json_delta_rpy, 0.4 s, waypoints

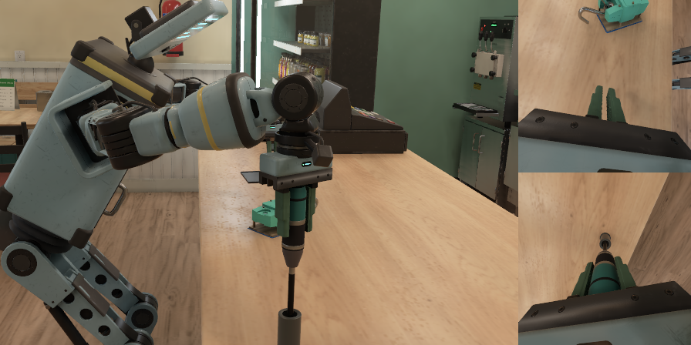R 436 -701 258, 1 -1 -100, -87 -50 0, 36. L 525 314 123, 0 -61 -80, -100 0 0, 9. Base. Camera 290 -1569 578, 10 96 -26, 100 -9 2

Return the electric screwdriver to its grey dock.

{"right": {"position": {"x": -4.4, "y": -2.3, "z": -46.2}, "rotation": {"roll": 0.0, "pitch": -0.1, "yaw": 0.0}, "grip": 0.00}, "left": {"position": {"x": -0.2, "y": 0.3, "z": 0.0}}}
